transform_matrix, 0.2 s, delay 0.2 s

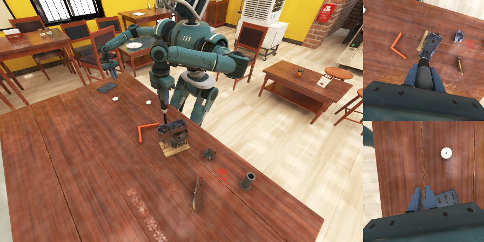R 416 -437 110, -3 28 -96, 98 17 2, 12. L 476 294 334, 0 0 -100, 0 100 0, 30. Base. Camera 806 777 766, -48 -53 -70, -74 67 1
right matrix: -0.171 0.985 -0.025 0.416 0.943 0.172 0.285 -0.437 0.285 0.025 -0.958 0.110; gripper: 0.012
left matrix: -1.000 0.004 0.001 0.476 0.004 1.000 -0.002 0.294 -0.001 -0.002 -1.000 0.334; gripper: 0.030
base: 0.000 0.000 0.000

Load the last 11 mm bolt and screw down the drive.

right matrix: -0.212 0.977 -0.026 0.429 0.976 0.213 0.053 -0.527 0.057 -0.014 -0.998 0.074
left matrix: -1.000 0.004 0.002 0.476 0.004 1.000 -0.002 0.294 -0.002 -0.002 -1.000 0.334; gripper: 0.000
